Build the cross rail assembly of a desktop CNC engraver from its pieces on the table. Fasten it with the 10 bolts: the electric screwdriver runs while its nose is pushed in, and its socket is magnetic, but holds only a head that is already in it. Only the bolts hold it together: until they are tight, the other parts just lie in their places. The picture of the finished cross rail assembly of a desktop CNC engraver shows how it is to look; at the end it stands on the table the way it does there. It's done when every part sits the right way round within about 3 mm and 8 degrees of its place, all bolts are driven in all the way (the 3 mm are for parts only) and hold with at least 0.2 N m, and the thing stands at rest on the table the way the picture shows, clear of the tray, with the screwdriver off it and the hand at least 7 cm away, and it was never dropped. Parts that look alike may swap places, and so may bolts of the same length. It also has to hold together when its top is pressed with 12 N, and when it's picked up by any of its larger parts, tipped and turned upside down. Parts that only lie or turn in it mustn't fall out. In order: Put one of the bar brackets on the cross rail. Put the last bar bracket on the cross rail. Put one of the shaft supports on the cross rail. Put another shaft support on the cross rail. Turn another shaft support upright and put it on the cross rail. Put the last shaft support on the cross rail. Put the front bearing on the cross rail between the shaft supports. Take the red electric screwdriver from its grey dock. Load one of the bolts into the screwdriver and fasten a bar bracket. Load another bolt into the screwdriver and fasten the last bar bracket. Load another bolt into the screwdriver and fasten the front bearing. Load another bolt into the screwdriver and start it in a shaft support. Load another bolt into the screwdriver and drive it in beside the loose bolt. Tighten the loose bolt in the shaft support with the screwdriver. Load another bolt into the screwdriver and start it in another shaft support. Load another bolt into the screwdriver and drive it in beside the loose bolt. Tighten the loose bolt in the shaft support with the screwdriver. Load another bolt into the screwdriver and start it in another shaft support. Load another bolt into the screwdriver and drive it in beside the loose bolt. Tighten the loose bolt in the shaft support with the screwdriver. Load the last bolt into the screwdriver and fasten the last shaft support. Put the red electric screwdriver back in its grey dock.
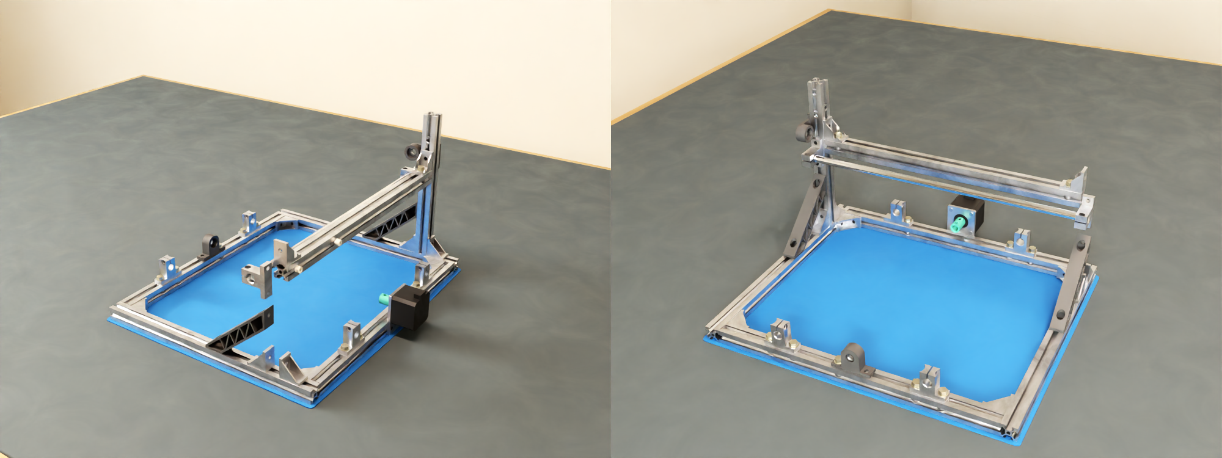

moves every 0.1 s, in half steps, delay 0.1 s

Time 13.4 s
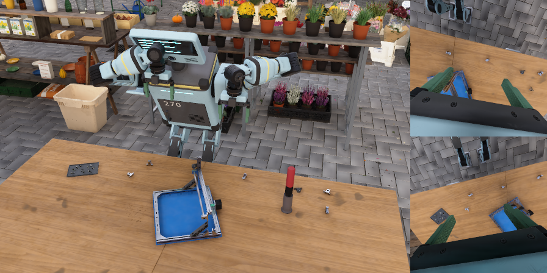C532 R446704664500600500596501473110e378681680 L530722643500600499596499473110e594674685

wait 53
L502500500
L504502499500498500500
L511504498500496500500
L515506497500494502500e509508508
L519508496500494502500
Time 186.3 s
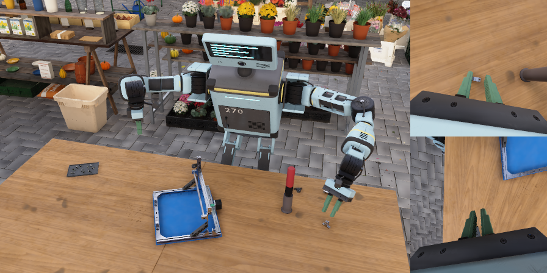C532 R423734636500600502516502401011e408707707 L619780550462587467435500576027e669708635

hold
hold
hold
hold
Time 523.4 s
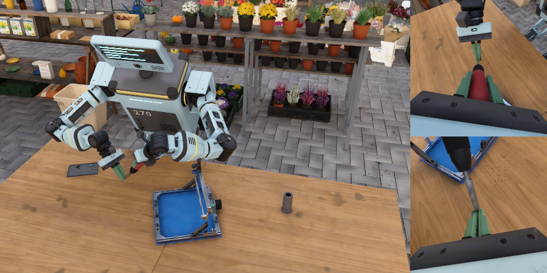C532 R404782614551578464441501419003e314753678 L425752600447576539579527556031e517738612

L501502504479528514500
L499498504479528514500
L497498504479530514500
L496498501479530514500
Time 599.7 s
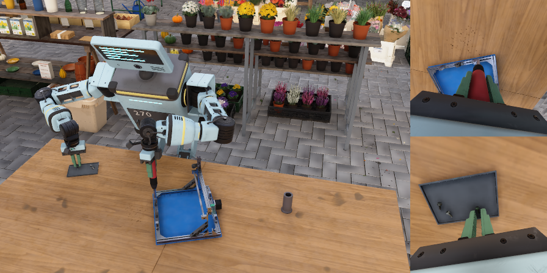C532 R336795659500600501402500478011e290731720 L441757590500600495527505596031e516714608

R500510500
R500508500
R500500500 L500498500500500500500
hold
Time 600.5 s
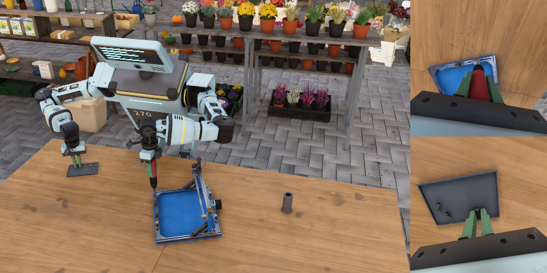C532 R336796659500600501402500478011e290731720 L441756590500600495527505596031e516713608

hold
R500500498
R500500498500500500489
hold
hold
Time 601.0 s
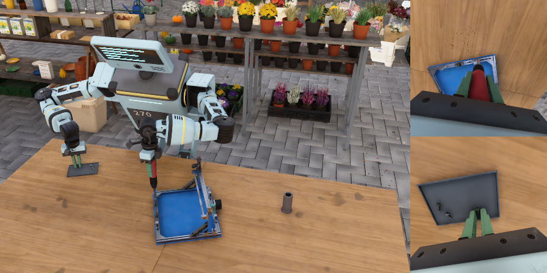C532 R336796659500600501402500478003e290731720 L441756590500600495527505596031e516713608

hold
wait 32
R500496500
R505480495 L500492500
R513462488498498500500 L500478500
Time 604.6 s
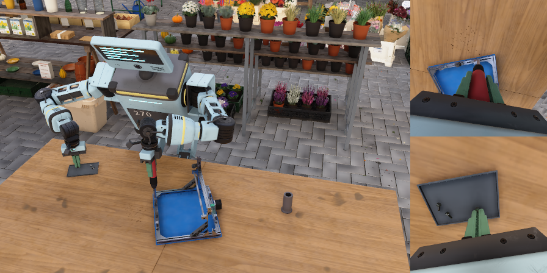C532 R336795659500600501402500478003e290731720 L441756590500600495527505596031e516713608

R540458471495490493500 L500462498
R568462454490482488500 L498450500502500502500
R582474445485476483500 L489452506508506510500
R587482442481472480500 L477458512516514522500
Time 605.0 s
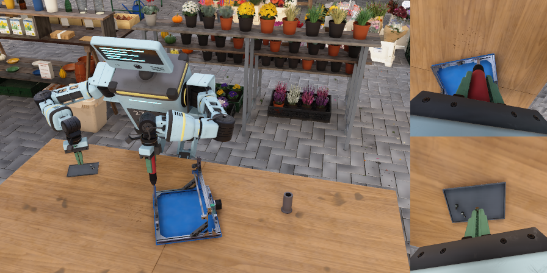C532 R349786650508600494406506466003e292734710 L440747590497600498529503596031e515710608

R587486442480470480500 L477474514522520533500
R586486444478470479500e518522451 L482488511526524542500
R586488446473470480500 L486502507528526546500
R586488446471470482500 L486508507527526548500
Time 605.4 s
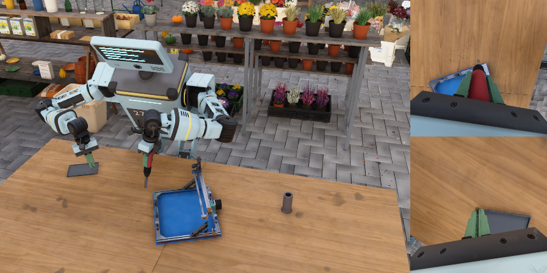C532 R365783639523596484416512448003e296740699 L436744592474595515542497591031e520717610

R585486443471470482500 L477518516523524547500e526554513
R583484441471472482500 L468524520520520545500
R583484441471474484500 L468524520513512529500
R587486442472476486500e539524448 L474520517506504513500
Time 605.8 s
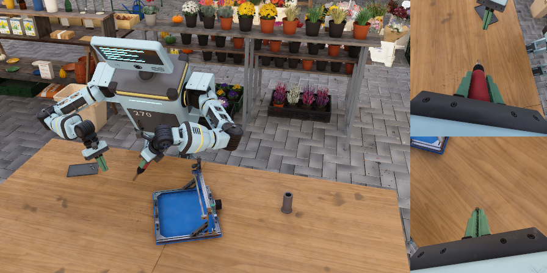C532 R384780627540587472431509428003e303747689 L431748596449578536557500582031e524728612

R584492445475480491500 L485510513
R579500448479486492500 L495504505
R558512463489492496500
R535520476 L500498500
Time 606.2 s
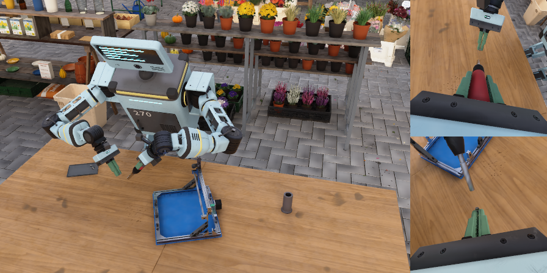C532 R401779616551578464442501419003e312752678 L428750598447576537558501581031e523729612

R514516489498500500500
hold
hold
hold
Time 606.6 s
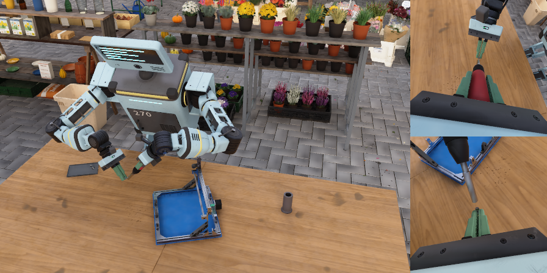C532 R404782614551578464442500419003e314753677 L428750598447576537558501581031e523729612

hold
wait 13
L495498503
L489496506
L486496507
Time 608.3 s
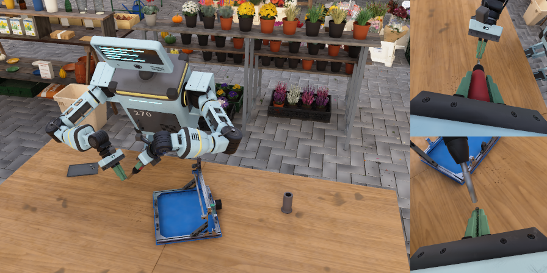C532 R404782614551578464442500419003e314753677 L427750598447576537558501581031e522729612

L486502507
R500498500 L490506508
L495506507
L497502504495508505500
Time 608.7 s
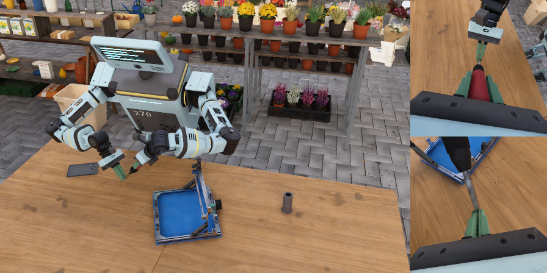C532 R404782614551578464442500419003e314753677 L425751600447576537559502581031e521729611

L495502503488522510500
L496502501483528513500
L496504499481530515500
L498504498480530517500
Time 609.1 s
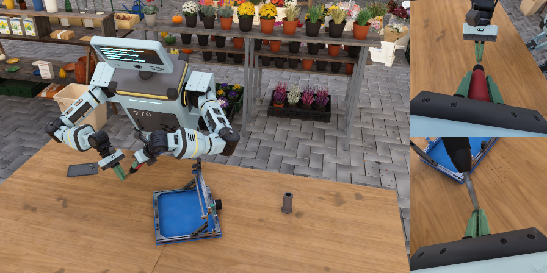C532 R404782614551578464442500419003e314753677 L424751600447576538571515569031e520731611

L500504500480530517500
L504502501479530514500
L504502503479530514500
L503500505479530514500
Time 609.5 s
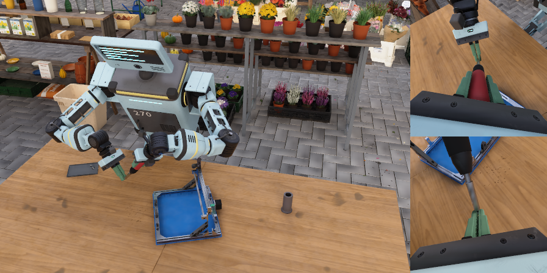C532 R404782614551578464442500419003e314753677 L424752600447576538582533547031e520733611

L501498504479530512500
L499498504479530512500e496496497
L496498501481530513500
L496498497481530515500
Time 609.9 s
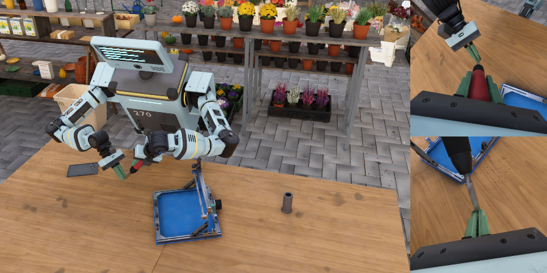C532 R404782614551578464442500418003e314753677 L424752600448577538585547523031e519733611

R500498500 L498500498481530515500
L500502498481530515500
L502502498481528515500
L502502500500498500500
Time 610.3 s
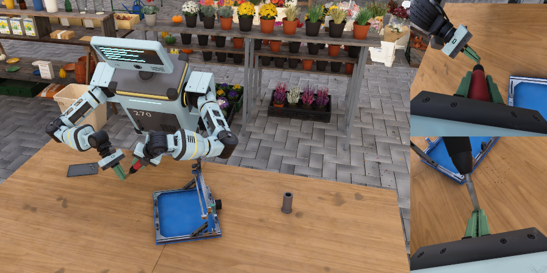C532 R404782614551578464442500419003e314753677 L424752600448576539582558496031e518734611

L500502502531452476500
L499502504551422459500
L497500504558414456500e511480498
L498500502558414456500
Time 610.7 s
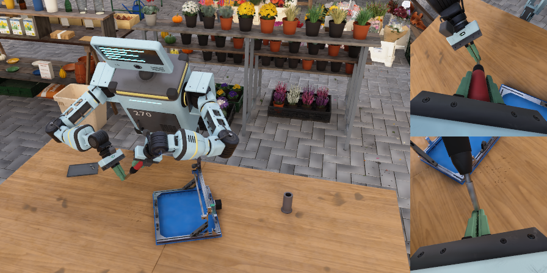C532 R404782614551578464442500418003e314753677 L424752600447576538581531551031e520732611

L498500502559414457500
L500502502543436470500
L500502502519470485500
hold
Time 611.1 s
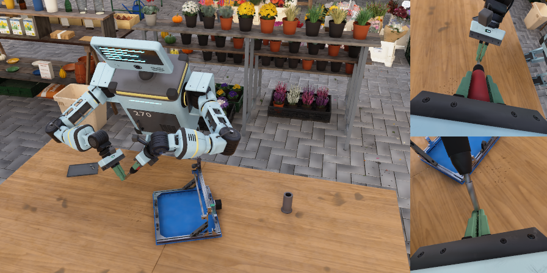C532 R404782614551578464442500418003e314753677 L424752600446576537552495585031e521730611

hold
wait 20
R500496498498500498514
R502498498498500498509
hold
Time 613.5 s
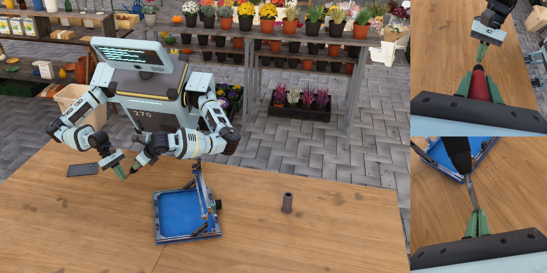C532 R404782613551578464442500419011e314753677 L424752600447576537551494586031e521730611

hold
hold
R493496503 L509486494500502502500
R486486507 L526470483498504502500
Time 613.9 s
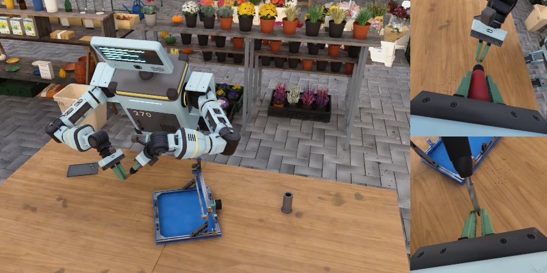C532 R404782614552578464442500418012e314753678 L425752600447576537552495585031e521729611

R469478522508508502500 L544452472491512502500
R451478541518518502505 L559440469481522504500
R439488551529532500500e462472537 L565436468473530505500
R436502555537544499500 L569440469471534504500
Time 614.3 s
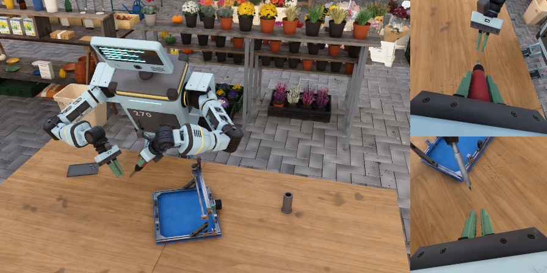C532 R396778620548581466435507425016e307749683 L435742594450579535561504579031e525723612

R440512556542552502497 L569444469469538504500
R447518553544556505500 L570450467467542504500
R448516549540560506500 L572454465467546504500e517466505
R448516549537562507500 L574462466467548504500
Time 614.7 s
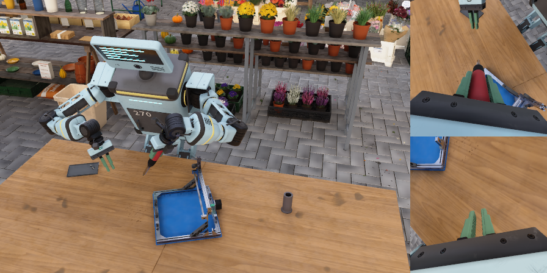C532 R384780631534591475411523460014e303747689 L450731588457586529581522554031e529716613

R448514549537564511500e489488512 L576468468467552502500e526460513
R448512547534564513500 L573476470465554499500e529450518
R446516548530564514500 L574482468467556500500e529452520
R443520552528564516500e488498522 L574486468470556498500e527456520
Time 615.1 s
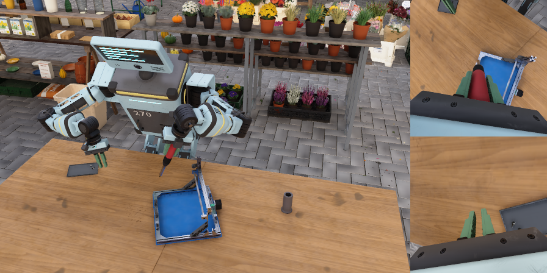C532 R372783641517598487402519511014e301743693 L466725581468592521594530513031e535707617

R443524552523560517500 L572490467470558496500e523462519
R443524552519556516500 L570492467473558495500e519470516
R451520539512542513500e488494532 L568484466474560495500e517466518
R468528528507522507500 L572492467475560493500
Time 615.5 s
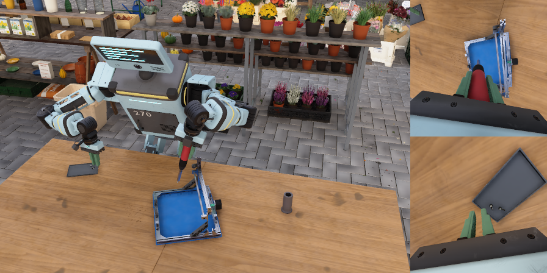C532 R360787652502600498416503554014e297743700 L481722574479597513591525466031e539699620

R485524515505508505500 L576496466477560491500e517482516
R495506503 L576488466479560492500
R500504502500500500500 L574506466482558488500e515490515
L574528466484556487500
